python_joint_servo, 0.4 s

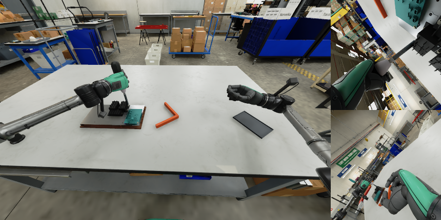R joints 59 41 -25 48 140 -84 0, 611 -273 148, -33 94 7, 94 33 0, 3, tips 17 34 107, 18 60 108, 6 43 74, -10 41 66, -21 39 60. L joints 73 61 -65 106 6 -30 -21, 707 251 167, 91 40 -11, -39 91 13, 0, tips 15 -62 117, 21 -47 118, 3 -28 113, -10 -35 72, -23 -36 70. Torso joints 151. Base. Head 2 29. Camera 201 3 433, 73 2 -69, 3 -100 -1
right.servo_j([1.027, 0.716, -0.434, 0.840, 2.435, -1.465, 0.001])
right.gripper.move(0.003)
right.move_thumb(0.017, 0.034, 0.107)
right.move_index(0.018, 0.060, 0.108)
right.move_middle(0.006, 0.043, 0.074)
right.move_ring(-0.010, 0.041, 0.066)
right.move_little(-0.021, 0.039, 0.060)
left.servo_j([1.266, 1.068, -1.135, 1.857, 0.097, -0.523, -0.360])
left.gripper.move(0.000)
left.move_thumb(0.015, -0.062, 0.117)
left.move_index(0.021, -0.047, 0.118)
left.move_middle(0.003, -0.028, 0.113)
left.move_ring(-0.010, -0.035, 0.072)
left.move_little(-0.023, -0.036, 0.070)
torso.move(0.151)
base.move(0.000, 0.000, 0.000)
head.move(0.027, 0.505)

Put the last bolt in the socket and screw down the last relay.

right.servo_j([1.025, 0.717, -0.433, 0.843, 2.436, -1.464, 0.000])
right.move_thumb(0.017, 0.034, 0.106)
right.move_ring(-0.010, 0.040, 0.066)
left.servo_j([1.264, 1.069, -1.135, 1.856, 0.102, -0.522, -0.360])
left.gripper.move(0.001)
left.move_thumb(0.026, -0.075, 0.108)
left.move_index(0.019, -0.036, 0.112)
left.move_middle(0.003, -0.027, 0.112)
left.move_ring(-0.009, -0.039, 0.065)
left.move_little(-0.021, -0.039, 0.059)
